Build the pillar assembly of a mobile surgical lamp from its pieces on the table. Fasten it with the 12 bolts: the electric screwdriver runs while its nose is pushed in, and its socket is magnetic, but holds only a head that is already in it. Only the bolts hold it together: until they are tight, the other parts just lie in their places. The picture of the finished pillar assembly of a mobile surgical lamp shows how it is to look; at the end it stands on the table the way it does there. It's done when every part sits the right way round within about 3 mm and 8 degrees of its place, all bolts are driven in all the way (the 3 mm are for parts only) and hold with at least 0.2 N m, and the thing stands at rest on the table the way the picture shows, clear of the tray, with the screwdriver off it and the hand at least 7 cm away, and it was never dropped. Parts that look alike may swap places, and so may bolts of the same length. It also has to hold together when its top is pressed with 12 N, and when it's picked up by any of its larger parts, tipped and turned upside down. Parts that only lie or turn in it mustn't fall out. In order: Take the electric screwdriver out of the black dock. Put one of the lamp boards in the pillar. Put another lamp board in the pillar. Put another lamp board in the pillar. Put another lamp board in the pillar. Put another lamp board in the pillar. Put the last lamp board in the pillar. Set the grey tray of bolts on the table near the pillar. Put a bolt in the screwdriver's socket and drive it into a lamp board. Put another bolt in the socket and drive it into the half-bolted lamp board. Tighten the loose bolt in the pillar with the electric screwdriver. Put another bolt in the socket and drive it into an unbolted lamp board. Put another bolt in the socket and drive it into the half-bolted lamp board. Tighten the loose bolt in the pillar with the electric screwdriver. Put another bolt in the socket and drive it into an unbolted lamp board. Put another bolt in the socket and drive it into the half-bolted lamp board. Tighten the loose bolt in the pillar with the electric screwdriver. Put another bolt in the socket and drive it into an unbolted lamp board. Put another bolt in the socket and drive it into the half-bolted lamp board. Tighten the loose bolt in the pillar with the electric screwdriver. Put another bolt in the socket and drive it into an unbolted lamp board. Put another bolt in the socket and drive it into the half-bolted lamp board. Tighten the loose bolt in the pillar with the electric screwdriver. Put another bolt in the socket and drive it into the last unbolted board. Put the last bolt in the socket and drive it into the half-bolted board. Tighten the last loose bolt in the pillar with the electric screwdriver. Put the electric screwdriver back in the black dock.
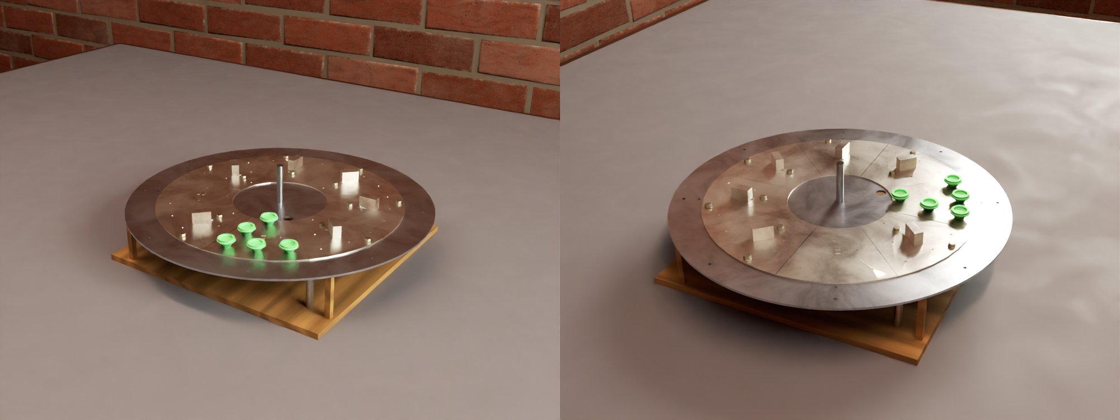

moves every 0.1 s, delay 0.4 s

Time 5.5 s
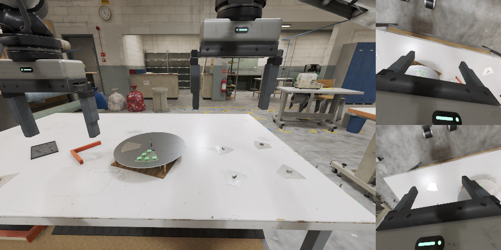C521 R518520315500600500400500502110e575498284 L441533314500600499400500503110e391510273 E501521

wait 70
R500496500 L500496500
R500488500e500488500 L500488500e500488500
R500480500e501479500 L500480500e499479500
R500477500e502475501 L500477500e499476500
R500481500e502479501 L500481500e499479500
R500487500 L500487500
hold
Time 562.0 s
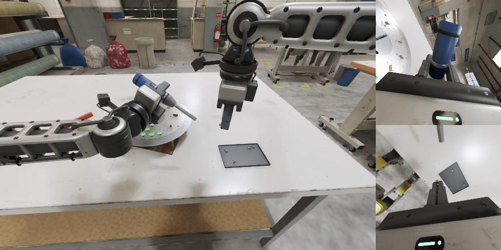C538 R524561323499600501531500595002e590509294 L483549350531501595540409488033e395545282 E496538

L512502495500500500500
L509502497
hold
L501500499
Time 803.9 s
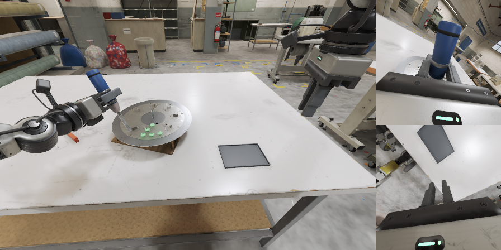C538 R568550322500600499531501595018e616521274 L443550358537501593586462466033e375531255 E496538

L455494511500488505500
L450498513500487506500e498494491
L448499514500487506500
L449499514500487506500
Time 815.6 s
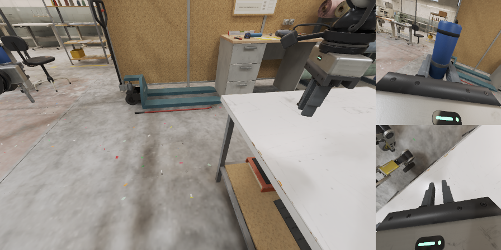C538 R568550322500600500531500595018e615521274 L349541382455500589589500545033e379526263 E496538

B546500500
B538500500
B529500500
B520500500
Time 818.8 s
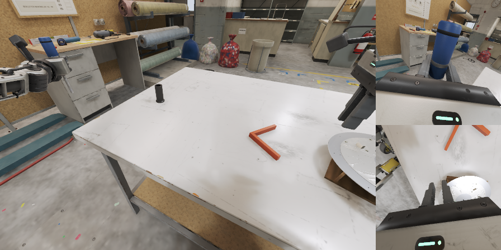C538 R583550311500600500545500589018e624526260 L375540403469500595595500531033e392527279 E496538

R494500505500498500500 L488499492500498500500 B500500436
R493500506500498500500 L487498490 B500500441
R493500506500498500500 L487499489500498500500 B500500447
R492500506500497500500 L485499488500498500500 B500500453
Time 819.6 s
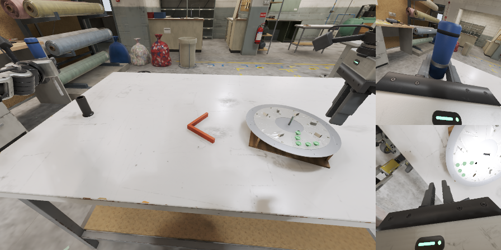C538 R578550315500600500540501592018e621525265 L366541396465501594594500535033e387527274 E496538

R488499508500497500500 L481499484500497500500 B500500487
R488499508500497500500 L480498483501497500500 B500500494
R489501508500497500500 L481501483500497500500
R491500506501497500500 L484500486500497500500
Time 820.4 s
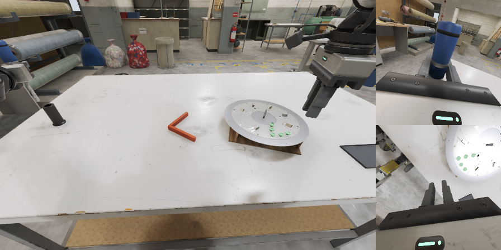C538 R569550321500600500532500595018e616521273 L351541383456500590590500544033e380526263 E496538

hold
hold
hold
hold
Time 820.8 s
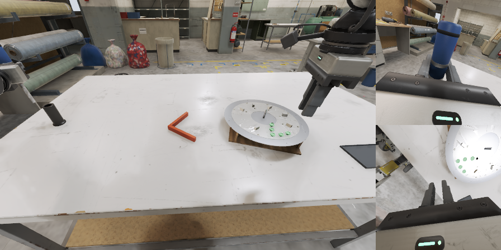C538 R568550322500600500532500595018e616521274 L349541382456501590590500544033e379526262 E496538

hold
E511500
E536500
E567500
E591500
E594500
E575499
hold
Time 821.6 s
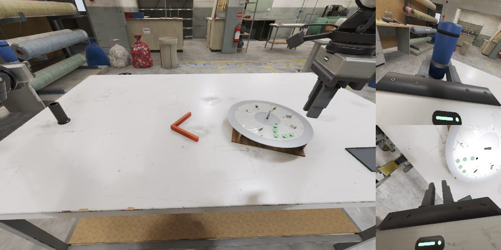C538 R575550316500600500539500592018e619521265 L362541393463501593593500537033e382526271 E500538

hold
hold
hold
hold
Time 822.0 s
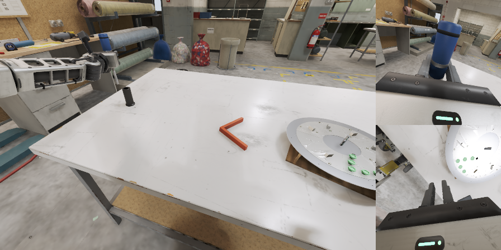C538 R602550283500600500569500572018e624521220 L430541431498501600600500502033e405526310 E521538

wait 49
L502500500
L505502501
L508503501
L511505501
L512506502
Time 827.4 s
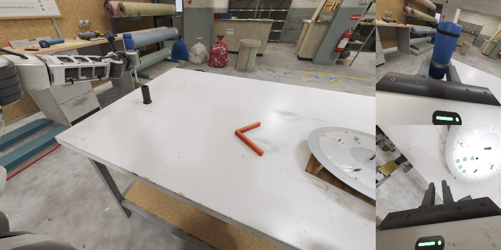C538 R604550279500600500572500569018e624521215 L438541434502501600600500498033e409526314 E524538

L512508502
L510510502
L507514501
L504517501
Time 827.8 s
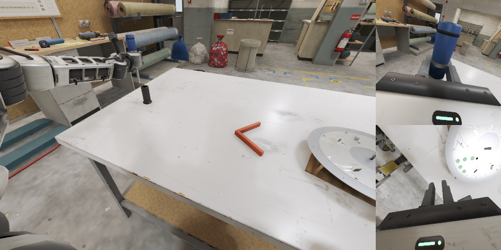C538 R604550279500600500572500569018e624521215 L442543435502501600600500498033e412527316 E524538

L502521501
L500523500
L500523499
L500523499
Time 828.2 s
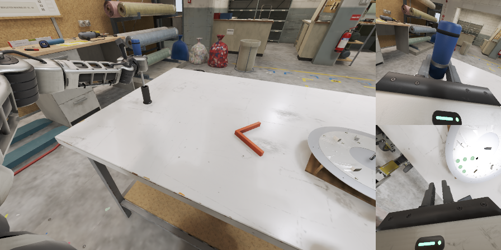C538 R604550279500600500572500569018e624521215 L446548435502501600600500498033e414530318 E524538

L500520500
L500517500
L500513500
L499510500
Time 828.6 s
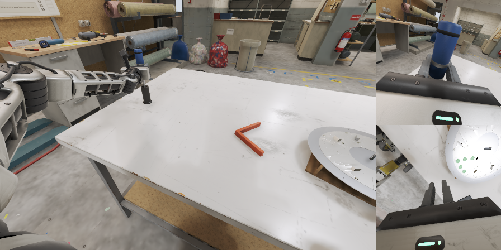C538 R604550279500600500572500569018e624521215 L446558435502500600600500498033e416535319 E524538

L499508500
L500506499
L500504499
L500502500
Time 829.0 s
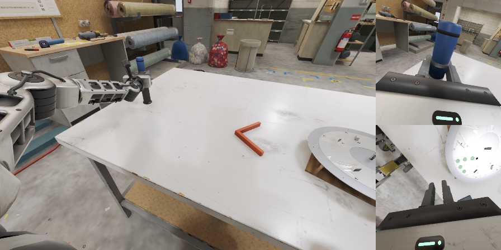C538 R604550279500600500572500569018e624521215 L446565436502500600600500498033e418539319 E524538

L500501500
hold
L499500500
hold
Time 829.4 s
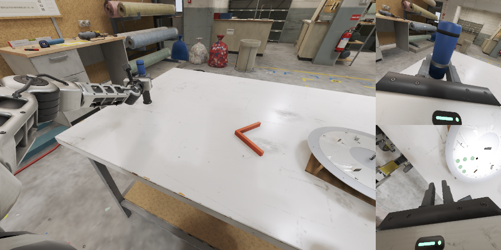C538 R604550279500600500572500569018e624521215 L446568435502500600600500498033e418540320 E524538

hold
hold
L499501500500500500536
hold
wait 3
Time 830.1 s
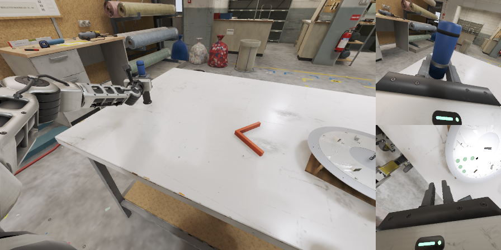C538 R604550279500600500572500569018e624521215 L446568436502500600600499498035e418540320 E524538

L501500500
hold
hold
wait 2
L501500499
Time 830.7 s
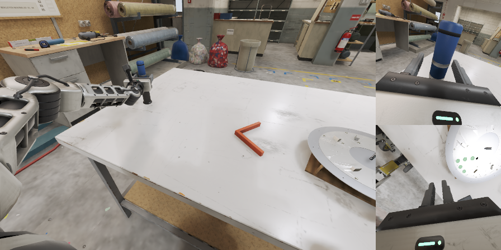C538 R604550279500600500572500569018e624521215 L446568436502501600600499498069e418540320 E524538

L500500495
L499500491e493494497
L499500485
L500499479
L499499476
L499496475
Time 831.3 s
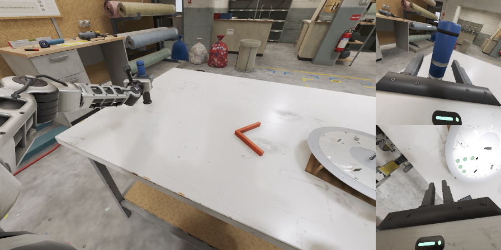C538 R604550279500600500572500569018e624521215 L446568434502501600600499498069e416539319 E524538

L499490477
L500485479
L500482483
L501483486
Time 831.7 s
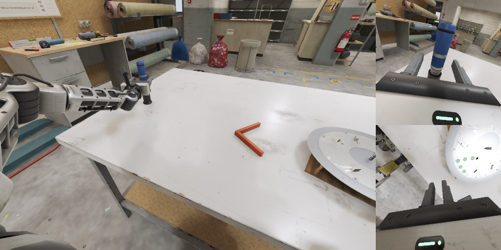C538 R604551279500600500572500569018e624521215 L445568424502501600600500498069e408537314 E524538

L500486491
L500491494
L500495498
hold
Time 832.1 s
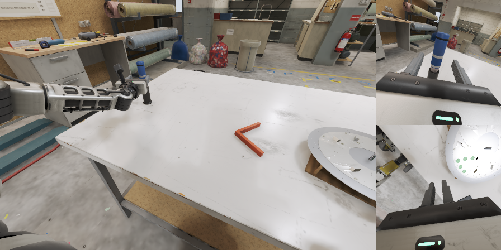C538 R604550279500600500572500569018e624521215 L445561416502501600600499498069e402534309 E524538

hold
hold
hold
hold
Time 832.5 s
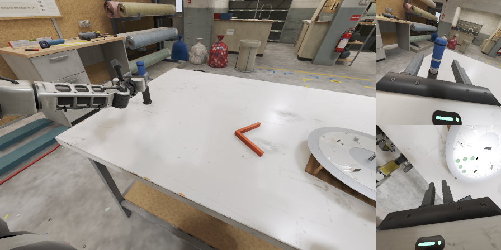C538 R604550279500600500572500569018e624521215 L445559415502501600600499498069e400534308 E524538

hold
hold
hold
hold
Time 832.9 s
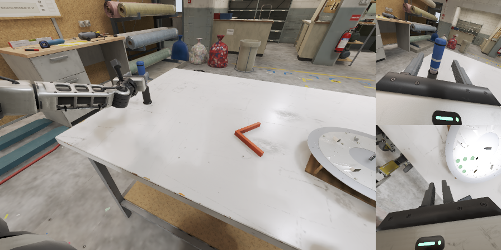C538 R604550279500600500572500569018e624521215 L445559415502501600600499498069e400534308 E524538

hold
hold
hold
hold
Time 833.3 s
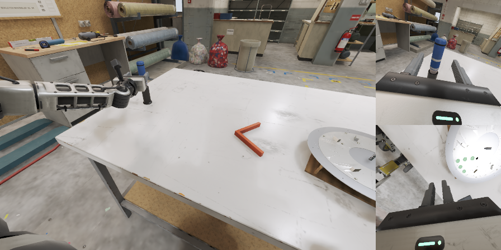C538 R604550279500600500572500569018e624521215 L446559415502501600600499498069e400534308 E524538

done
